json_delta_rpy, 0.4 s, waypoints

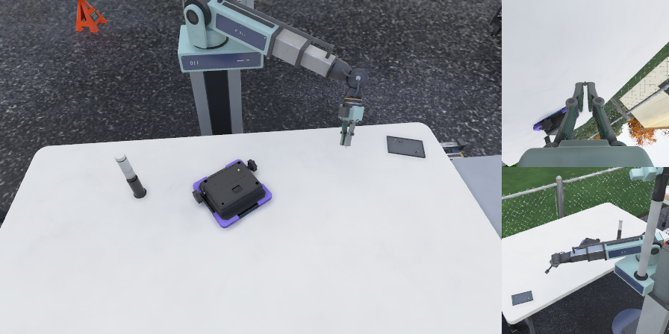R 540 490 125, 63 -17 -76, 74 45 51, 6. Base. Camera 1258 71 949, -61 5 -79, 9 100 0

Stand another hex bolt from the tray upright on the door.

{"arm": {"position": {"x": 28.0, "y": -136.5, "z": 6.5}, "rotation": {"roll": 14.6, "pitch": 8.0, "yaw": -23.6}, "grip": 0.04}}
